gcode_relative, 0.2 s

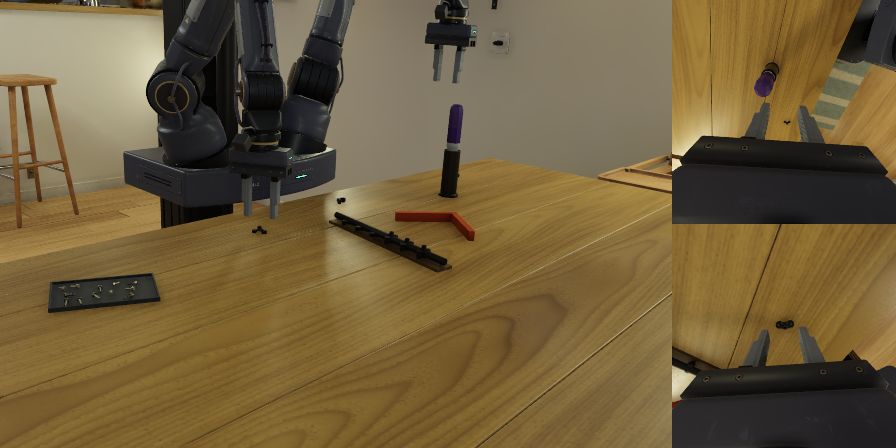R 353 -210 45, 0 0 -100, -85 -53 0, 40. L 372 340 282, -1 -1 -100, -98 -18 1, 38. Base. Camera 1264 -976 397, -65 70 -30, 72 69 5

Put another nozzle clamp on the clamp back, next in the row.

T1 G91 G1 X-0.1 Y-0.7 Z-3.5 A0.0 B0.0 C0.0 S43.4
